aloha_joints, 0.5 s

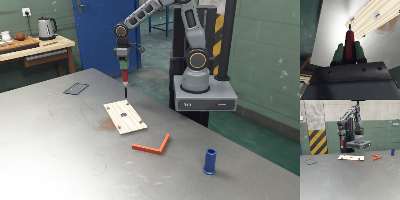R joints 94 8 119 0 53 -1, 32 -372 990, 0 -1 -100, 100 -6 0, 28. Torso joints 480. Base. Camera 1337 -185 1477, -88 -4 -47, -3 100 -2
[1.648, 0.139, 2.069, 0.009, 0.923, -0.022, 0.30, 0.480, 0.000, 0.000, 0.000]

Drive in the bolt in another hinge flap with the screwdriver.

[1.612, 0.144, 2.076, 0.002, 0.916, 0.025, 0.00, 0.480, 0.000, 0.000, 0.000]
